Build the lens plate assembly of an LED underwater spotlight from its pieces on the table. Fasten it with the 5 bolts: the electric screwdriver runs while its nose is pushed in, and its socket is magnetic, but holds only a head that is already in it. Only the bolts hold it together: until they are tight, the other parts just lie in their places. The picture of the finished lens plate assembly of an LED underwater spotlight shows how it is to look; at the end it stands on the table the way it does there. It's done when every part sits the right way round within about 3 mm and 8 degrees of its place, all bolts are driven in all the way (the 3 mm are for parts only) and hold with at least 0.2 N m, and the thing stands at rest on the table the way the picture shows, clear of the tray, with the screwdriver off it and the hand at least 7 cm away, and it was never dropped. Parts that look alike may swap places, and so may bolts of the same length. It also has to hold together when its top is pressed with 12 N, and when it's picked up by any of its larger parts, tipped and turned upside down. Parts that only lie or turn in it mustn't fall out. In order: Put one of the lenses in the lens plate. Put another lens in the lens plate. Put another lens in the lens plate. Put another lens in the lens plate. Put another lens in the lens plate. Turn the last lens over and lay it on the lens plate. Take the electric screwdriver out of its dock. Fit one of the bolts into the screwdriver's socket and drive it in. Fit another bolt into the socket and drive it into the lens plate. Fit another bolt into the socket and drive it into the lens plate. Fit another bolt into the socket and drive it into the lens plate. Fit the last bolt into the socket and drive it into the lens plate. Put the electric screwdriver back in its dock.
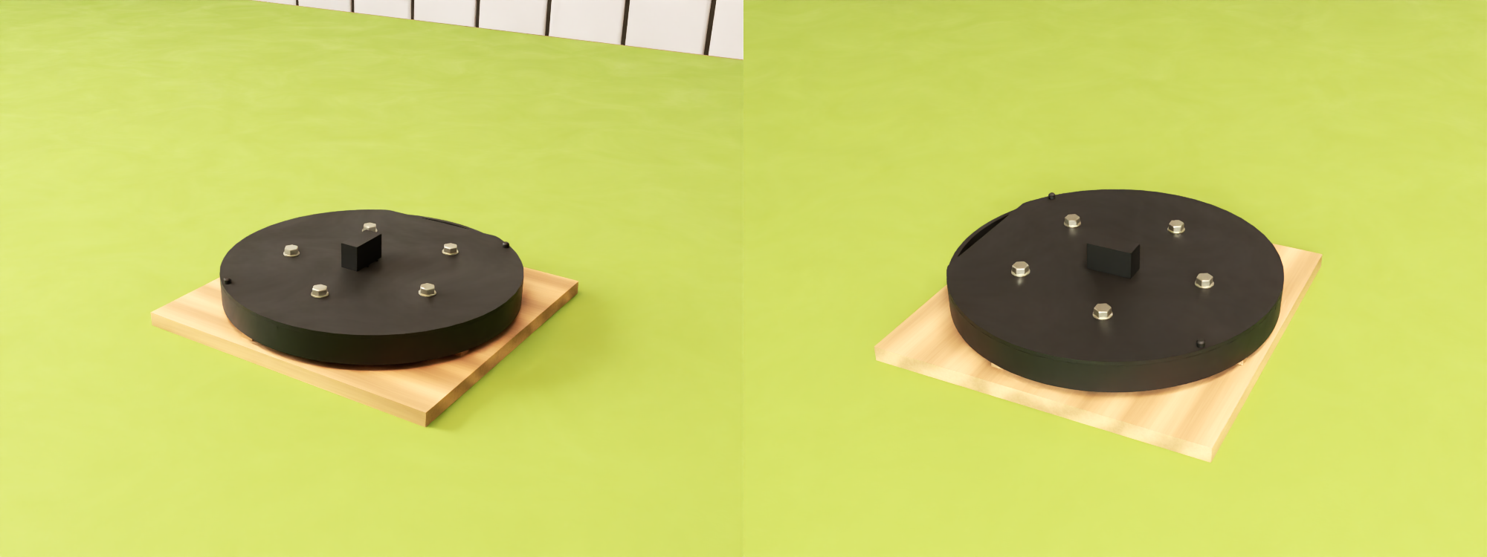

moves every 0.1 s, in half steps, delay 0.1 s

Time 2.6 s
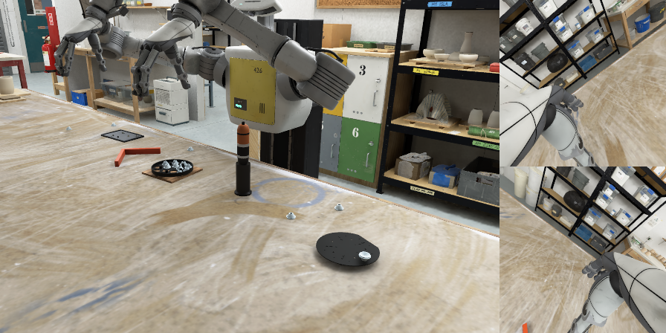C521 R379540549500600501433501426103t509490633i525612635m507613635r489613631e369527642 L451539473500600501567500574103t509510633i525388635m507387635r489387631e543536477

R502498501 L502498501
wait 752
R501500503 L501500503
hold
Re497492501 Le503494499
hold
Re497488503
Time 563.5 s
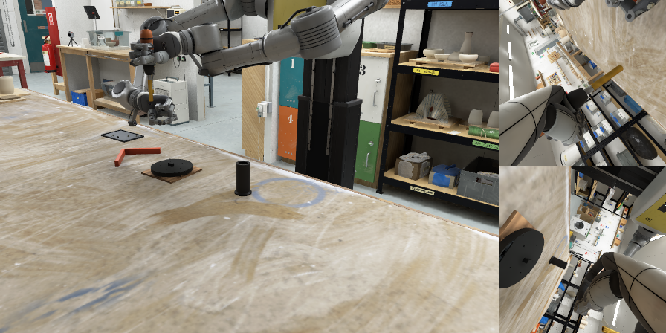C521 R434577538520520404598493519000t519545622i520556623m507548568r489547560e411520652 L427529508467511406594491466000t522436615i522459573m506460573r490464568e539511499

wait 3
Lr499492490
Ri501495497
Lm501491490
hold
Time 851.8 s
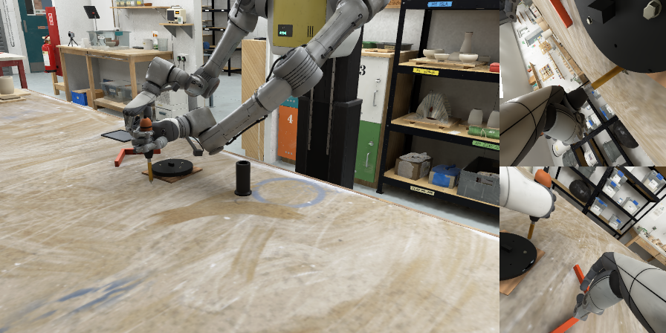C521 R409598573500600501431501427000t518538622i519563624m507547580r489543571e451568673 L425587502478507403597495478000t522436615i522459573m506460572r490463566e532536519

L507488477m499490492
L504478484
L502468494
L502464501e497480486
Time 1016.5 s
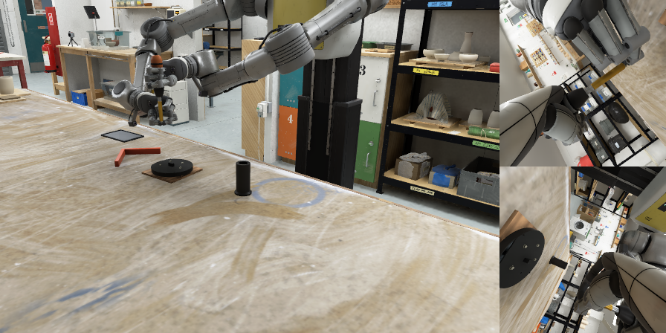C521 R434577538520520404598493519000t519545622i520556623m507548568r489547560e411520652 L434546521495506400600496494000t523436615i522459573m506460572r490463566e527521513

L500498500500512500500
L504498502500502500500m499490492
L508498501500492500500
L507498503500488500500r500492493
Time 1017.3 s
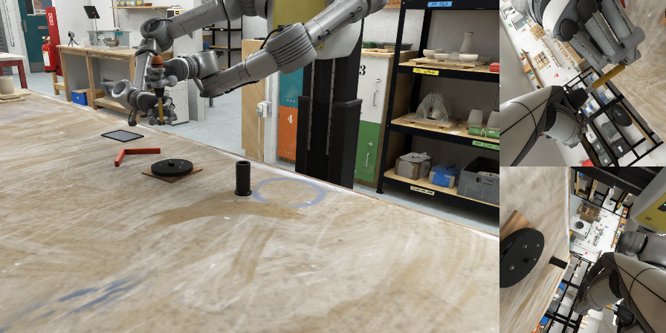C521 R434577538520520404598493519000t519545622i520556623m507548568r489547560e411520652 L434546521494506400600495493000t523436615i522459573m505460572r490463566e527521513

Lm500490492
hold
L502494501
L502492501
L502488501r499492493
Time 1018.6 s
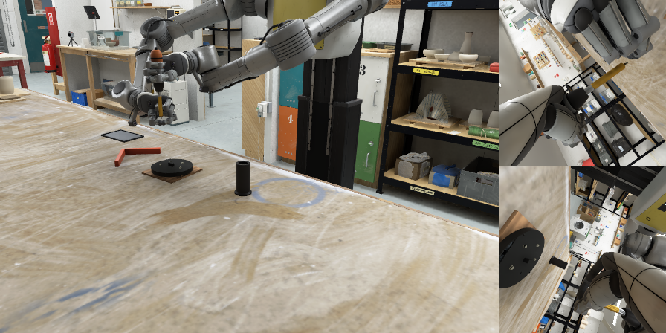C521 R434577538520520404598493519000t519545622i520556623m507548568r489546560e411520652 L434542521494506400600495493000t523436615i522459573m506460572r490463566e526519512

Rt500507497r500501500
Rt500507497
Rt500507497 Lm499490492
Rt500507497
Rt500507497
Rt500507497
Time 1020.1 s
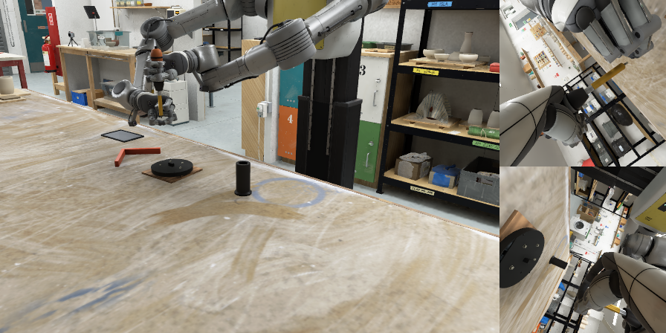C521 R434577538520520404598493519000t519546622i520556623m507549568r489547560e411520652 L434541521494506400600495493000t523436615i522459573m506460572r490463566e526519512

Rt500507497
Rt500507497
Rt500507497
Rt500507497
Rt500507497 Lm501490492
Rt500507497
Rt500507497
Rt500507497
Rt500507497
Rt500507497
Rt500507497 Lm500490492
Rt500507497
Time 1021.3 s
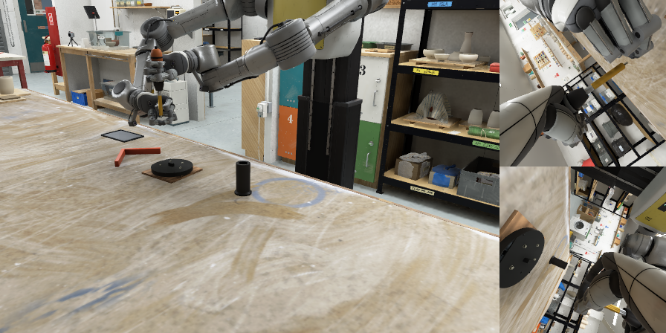C521 R434577538520520404598493519000t519546622i520556623m507549568r489547560e411520652 L434541521494506400600495493000t523436615i522459573m506460572r490463566e526519512

Rt500507497
Rt500507497 Lm499490492
Rt500507497
Rt500507497 Li500491489
Rt500507497
Rt500507497
Rt500507497
Rt500507497
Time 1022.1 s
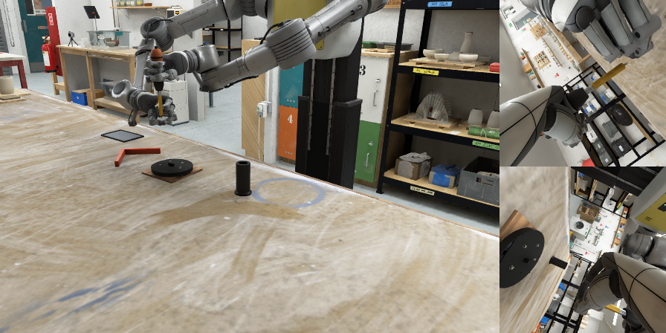C521 R434577538520520404598493519000t519546622i520556623m507549568r489547560e411520652 L434541521494506400600495493000t523436615i521459573m506460572r490463566e526519512

Rt500507497
Rt500507497
Rt500507497 Lm500491491
Rt500507497
Rt500507497 Li501492488
Rt500507497
Rt500507497
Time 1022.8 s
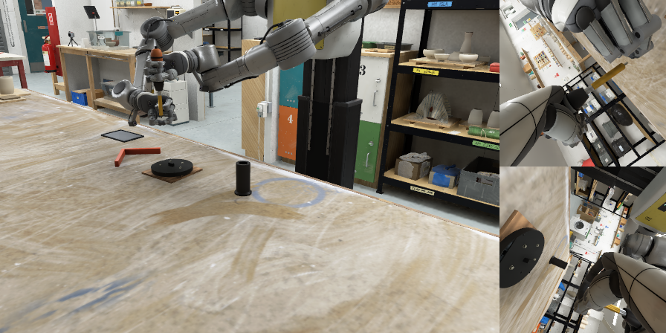C521 R434577538520520404598493519000t519546622i520556623m507549568r489547560e411520652 L434541521494506400600495493000t523436615i522459573m506460572r490463566e526519512

Rt500507497
Rt500507497 Lm501490492
Rt500507497
Rt500507497
Rt500507497
Rt500507497
Rt500507497 Lm500490492r500492493
Rt500507497
Rt500507497
Rt500507497
Rt500507497 Lm499490492
Rt500507497
Rt500507497
Rt500507497 Lr499492493
Rt500507497
Rt500507497
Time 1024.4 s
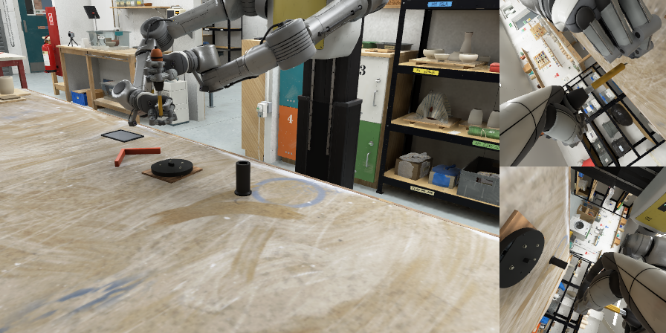C521 R434577538520520404598493519000t519546622i520556623m507549568r489547560e411520652 L434541521494506400600495493000t523436615i522459573m506460572r490463566e526519512

Rt500507497
Rt500507497
Rt500507497
Rt500507497
Rt500507497
Rt500507497
Rt500507497 Lm500491491
Rt500507497
R502496505t500506498i501495498m500500501r500499501 L503500499
R502494512t500501499i500499499m499500503r500498504 L503508497502502501500
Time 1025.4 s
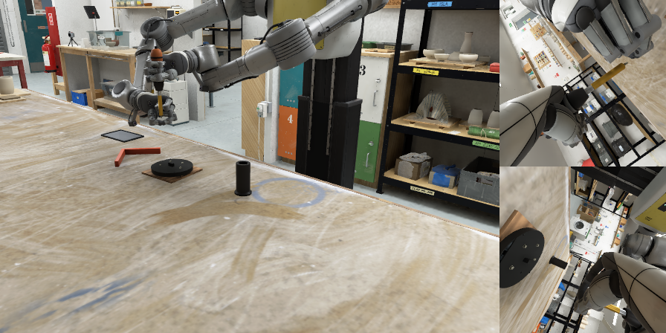C521 R434577538520520404598493519000t519546622i520556623m507549568r489547560e411520652 L434542521494506400600495493000t523436615i522459573m506460572r490463566e526519512

R498490525t499495500i499505500m500497507r500497508 L504520495502506501500
R494486541t499493500i499507500m499498510r500500507 L504532495502510501500
R490484550503504499500i499506501m500499508r500499506 L503546493502514501500m501490492
R491488546508514497500r500499504 L503560488502518501500e523512486
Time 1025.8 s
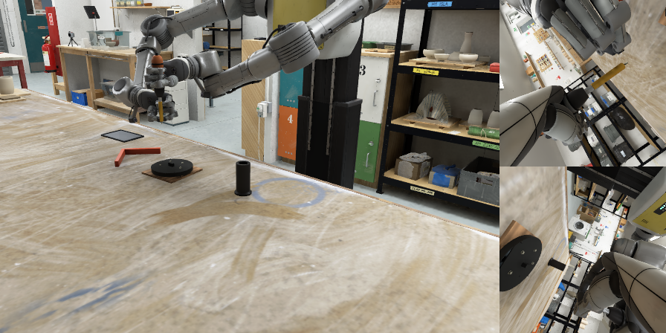C521 R433575545519521404598493518000t518540622i519562623m507546577r489545569e410517660 L434549520487506401599496487000t523436615i522459573m506460572r490463566e529522511

R494494534513522495500m500500502 L504566484500520500500
R497500523516528494500m500500502 L504568484501520498500
R498504516516532494500e504494543 L504564484503518499500m500490492
R495506513518532492500m500501501 L503558488502514501500
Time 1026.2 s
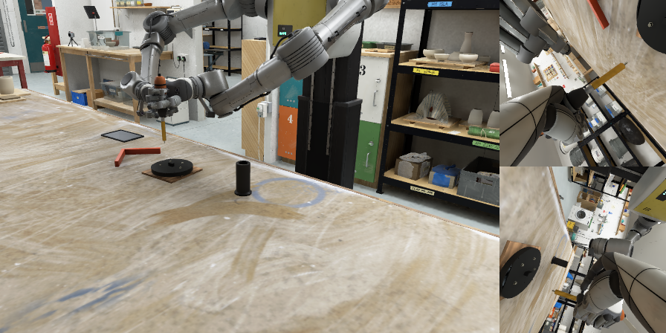C521 R430576551502531405599488498000t518539622i519563624m507546580r489543571e410514671 L433563517474506403596495474000t523436615i522459573m506460572r490463566e534525509

R493508512518532492500 L502550490502510501500
R495508513518534492500 L499544491e501514507
R497506512518534494500 L499536491m499490492
R496506509518532494500 L502530494
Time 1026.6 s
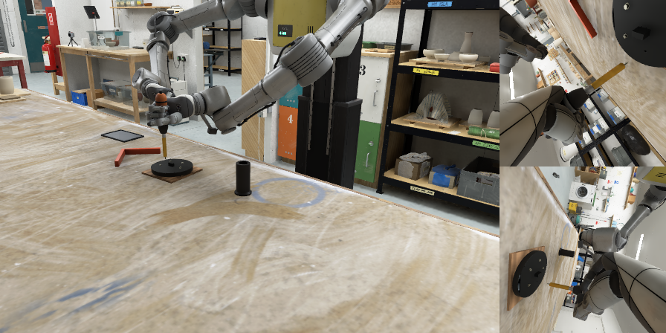C521 R428578553482544412595484472000t518539622i519563624m507547580r489543571e412517680 L433573515470506405595496470000t523436615i522459573m506460572r490463566e535529510

R496506509518532492500 L504524495
R496506509518532492500 L503516499
R496508509518534494500 L503510499
R496508509518534494500
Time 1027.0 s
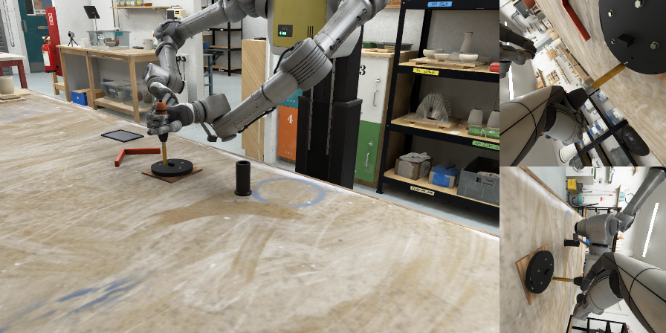C521 R426581556466556425585485450000t518539622i519563624m507547580r489543571e418526687 L433577514470506405595496470000t523436615i522459573m506460572r490463566e536531511

R494508510518534492500 L502498501503500499500
R494506508518534494500
R495506507518534494500
R493506506518534494500
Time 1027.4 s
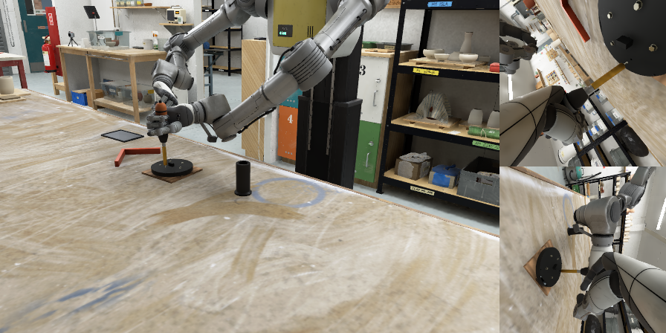C521 R424583558453568443570489429000t518539622i519563624m507547580r489543571e426538689 L433578514470507405595495470000t523436615i522459573m506460572r490463566e536531512

R493506506518532492500
R495506507516532492500
R494506508515534491500
R494508510509534489500 Lm500490492
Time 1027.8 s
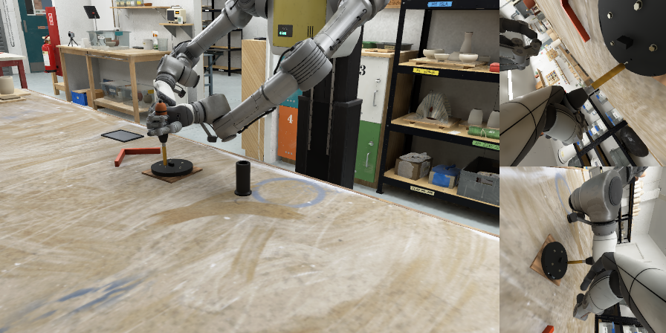C521 R421585561447577464550494414000t518539622i519563624m507547580r489543571e431546686 L433578514470507405595495470000t523436615i522459573m506460572r490463566e536531512

R492508510506534485500
R490508509502534484500
R490508509499534482500 Li501492487
R490510509499534482500
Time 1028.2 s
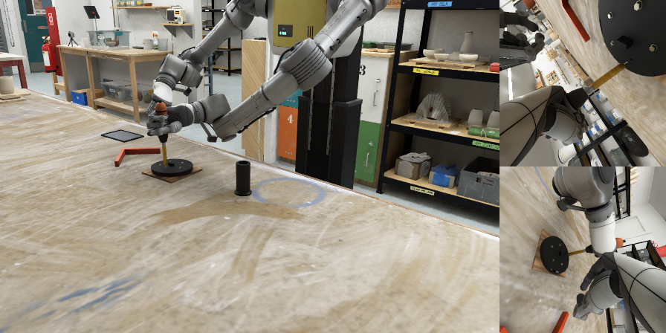C521 R419588563450584478527491404000t518539622i519563624m507547580r489543571e437554684 L433578514470507405595495470000t523436615i522459573m506460572r490463566e536531512

R489508506499532482500
R491508507499532482500
R490508509499532482500
R487508510499532482500
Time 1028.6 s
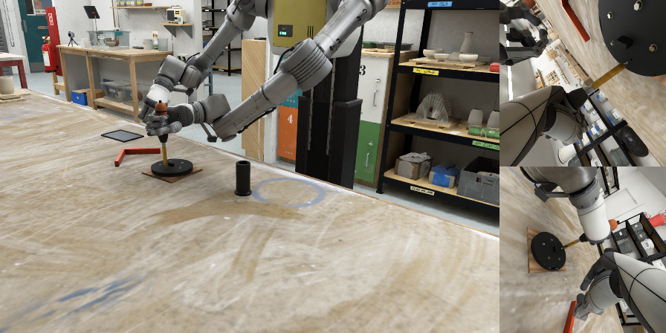C521 R417590565459590488502488401000t518539622i519563624m507547580r489543571e442560682 L433578514470507405595495470000t523436615i522459573m506460572r490463566e536531512

R489508511499532482500 Lr499492492
R489508511499532482500
R489508511499534482500 Li500492488
R489508511499534482500 Lr499492493
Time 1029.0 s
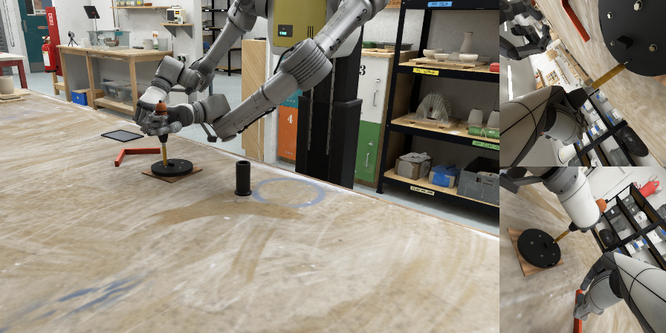C521 R414593568470595496477488403000t518539622i519563624m507547580r489543571e447564679 L433578514470507405595495470000t523436615i522459573m506460572r490463565e536531512

R487508510499532482500
R487506510499530482500
R489506511499530482500
R491506511498528484500
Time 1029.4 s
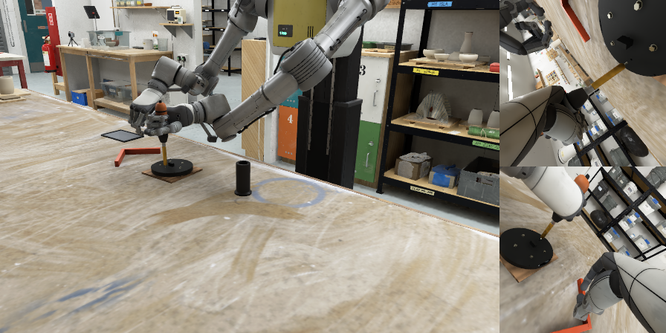C521 R411595570484599500455492411000t518539622i519563624m507547580r489543571e451568676 L433578514470507405595495470000t523436615i521459573m506460572r490463566e536531512

R492506508499526487500
R492506508500522489500
R495504507500520489500
R494504508499518491500
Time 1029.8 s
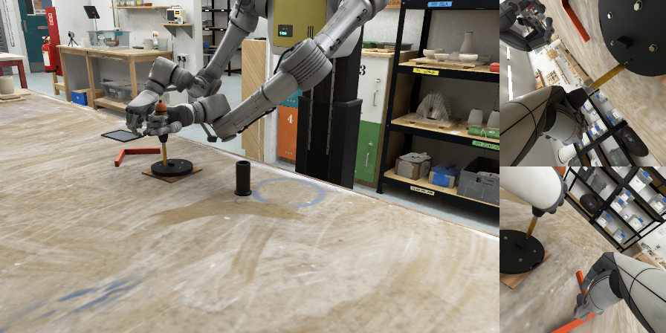C521 R410596572493600501440497420000t518539622i519563624m507547580r489543571e454570673 L433578514470507405595495470000t523436615i521459573m506460572r490463566e536531512

R496502505499514491500
R496502505500512494500
R498500504500510496500
R499500502499506497500
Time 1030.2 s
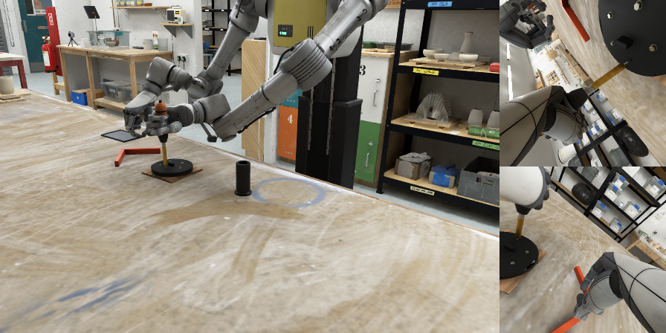C521 R409597572499600501432500426000t518539622i519563624m507547580r489543571e455571671 L433578514470507405595495470000t523436615i521459573m506460572r490463566e536531512

R502500501501504498500 Li501492488m501490491
hold
hold
hold
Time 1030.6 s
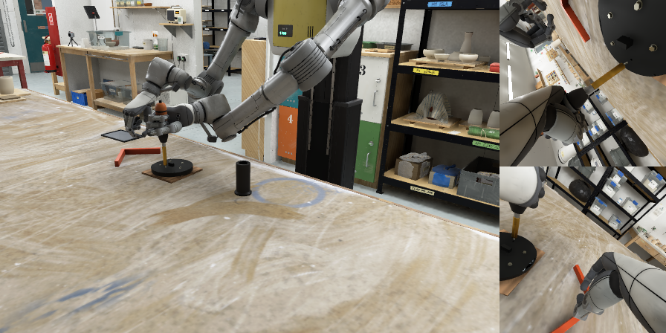C521 R409598573500600501431501428000t518539622i519563624m507547580r489543571e455571670 L433578514470507405595495470000t523436615i522459573m507460572r490463566e536531512

Lm500490492
hold
hold
Lm499490492
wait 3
Lr500492494
hold
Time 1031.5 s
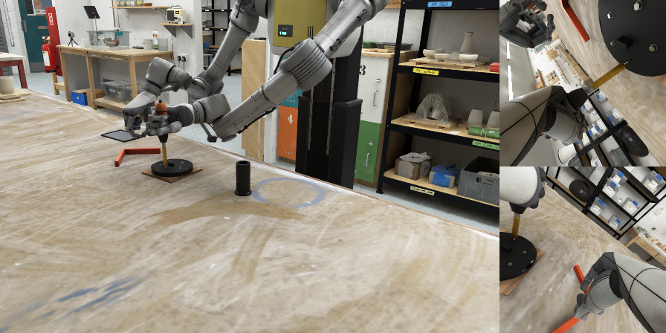C521 R409598573500600501431501427000t518539622i519563624m507547580r489543571e455571670 L433578514470507405595495470000t523436615i522459573m506460572r490463566e536531512

hold
hold
hold
hold
hold
Lr499492493
Lm500490492
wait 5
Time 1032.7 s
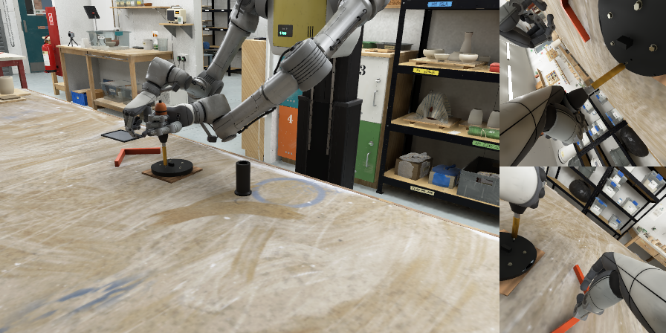C521 R409598573500600501431501427000t518539622i519563624m507547580r489543571e455571670 L433578514470507405595495470000t523436615i522459573m506460572r490463566e536531512

hold
hold
hold
hold
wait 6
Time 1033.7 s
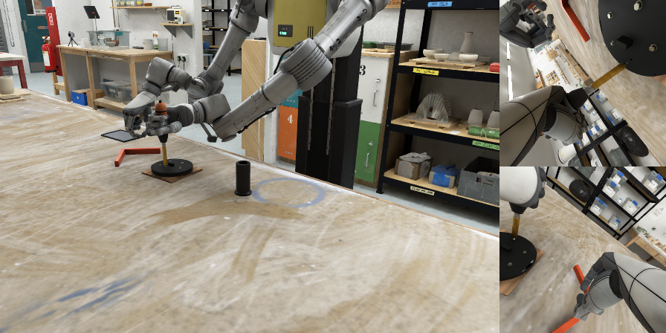C521 R409598573500600501431501427000t518539622i519563624m507547580r489543571e455571670 L433578514470507405595495470000t523436615i522459573m506460572r490463566e536531512

hold
hold
hold
hold
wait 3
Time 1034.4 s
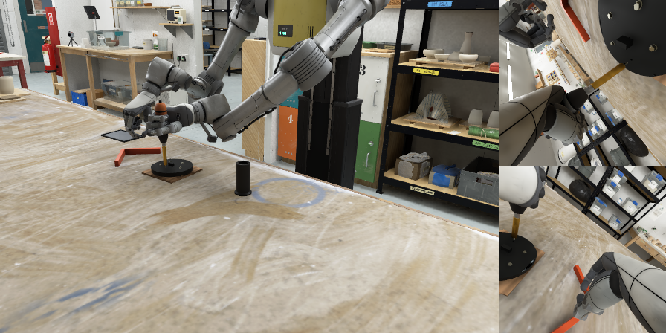C521 R409598573500600501431501427000t518539622i519563624m507547580r489543571e455571670 L433578514470507405595495470000t523436615i521459573m506460572r490463566e536531512

Li500492488
hold
hold
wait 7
Lr500492492
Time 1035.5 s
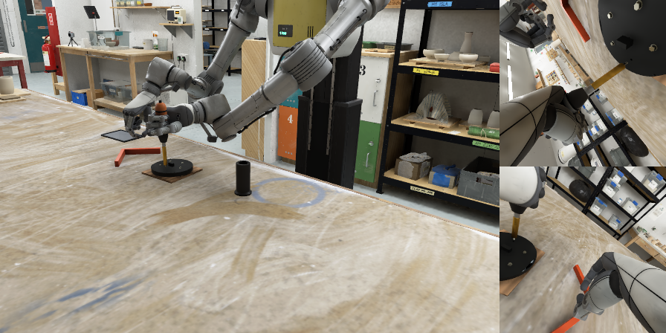C521 R409598573500600501431501427000t518539622i519563624m507547580r489543571e455571670 L433578514470507405595495470000t523436615i521459573m506460572r490463566e536531512

L504500502
L506504502
L506506502
L504504500r499492493
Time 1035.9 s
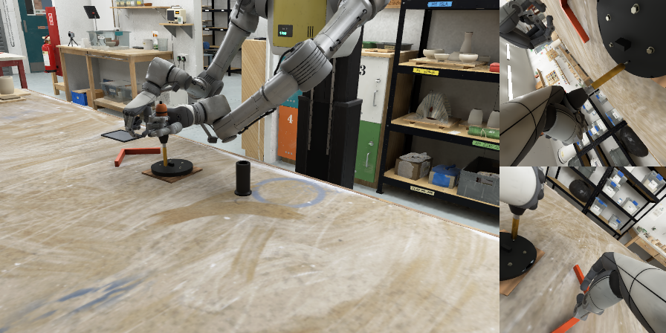C521 R409598573500600501431501427000t518539622i519563624m507547580r489543571e455571670 L433579515470507405595495470000t523436615i521459573m506460572r490463565e536532512

hold
L503500499
hold
hold
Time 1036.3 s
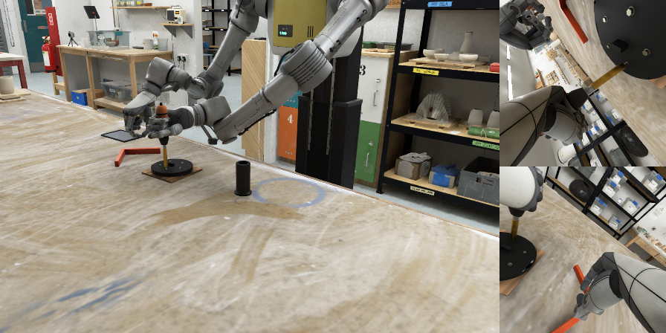C521 R409598573500600501431501427000t518539622i519563624m507547580r489543571e455571670 L433580514470507405595495470000t523436615i521459573m506460572r490463566e536532512

L504498500i501492488
hold
L504498502
hold
hold
L502498501
L503498499
Lm501490492
L504496500
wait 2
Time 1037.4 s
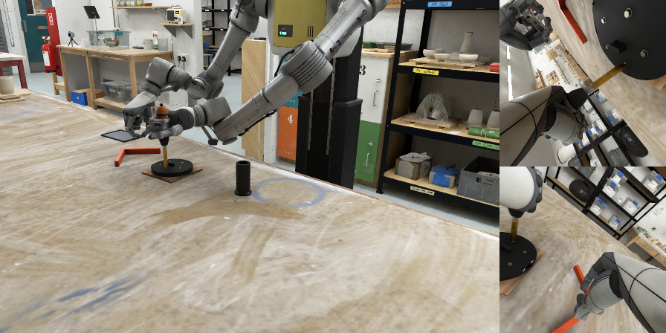C521 R409598573500600501431501427000t518539622i519563624m507547580r489543571e455571670 L433580514470507405595495470000t523436615i522459573m507460572r490463566e536533512

Lm500490492
L502500501
hold
L504500502m499490492
hold
L502498501
hold
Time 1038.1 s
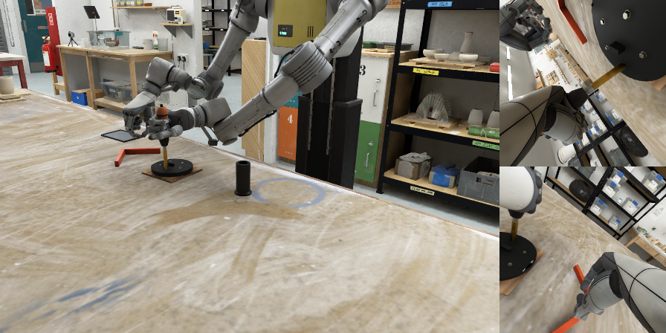C521 R409598573500600501431501427000t518539622i519563624m507547580r489543571e455571670 L433580515471507405595495470000t523436615i522459573m506460572r490463566e536533513

hold
hold
Lr499492494
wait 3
L504500502
L504502502
L504506500
R502498501 L503508499
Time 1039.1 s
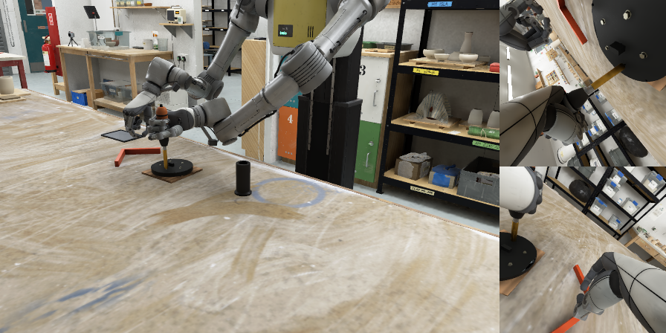C521 R409598573500600501431501427000t518539622i519563624m507547580r489543571e455571670 L433581514470507405595496470000t523436615i522459573m506460572r490463566e536533513

L502510501
L504510502r500492493e493502506
hold
L504508502
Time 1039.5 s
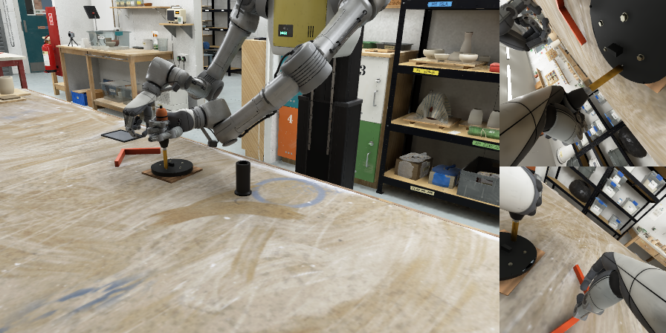C521 R409598573500600501431501427000t518539622i519563624m507547580r489543571e455571670 L433582514471508405595496470000t523436615i522459573m506460572r490463566e536533513

L504510502
L504510502
L504510502
Lm501491491
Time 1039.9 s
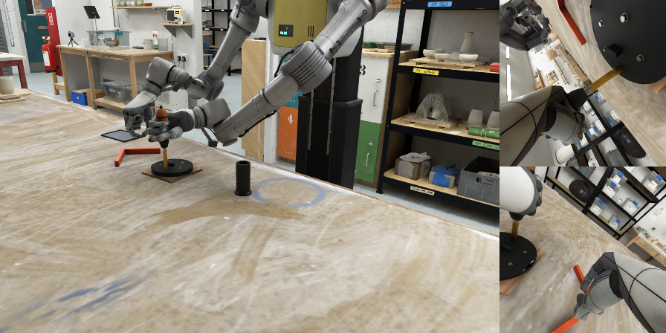C521 R409598573500600501431501427000t518539622i519563624m507547580r489543571e455571670 L433582514471509405595496470000t523436615i522459573m506460572r490463566e536533513

hold
L505510504
hold
L504510502m500490492
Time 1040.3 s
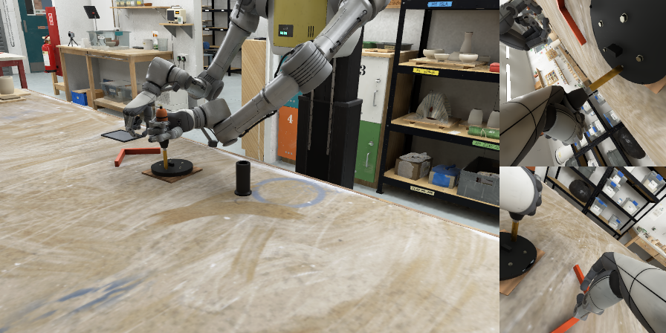C521 R409598573500600501431501427000t518539622i519563624m507547580r489543571e455571670 L433582514471509405595496470000t523436615i522459573m506460572r490463566e536533513

L504510502
hold
L505510504
hold
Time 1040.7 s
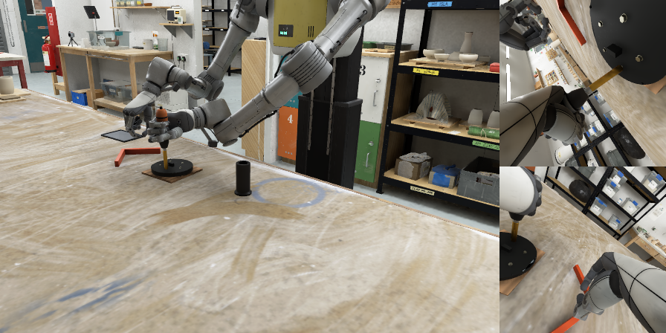C521 R409598573500600501431501427000t518539622i519563624m507547580r489543571e455571670 L433582514471509405595496470000t523436615i522459573m506460572r490463566e536533513

hold
hold
hold
hold
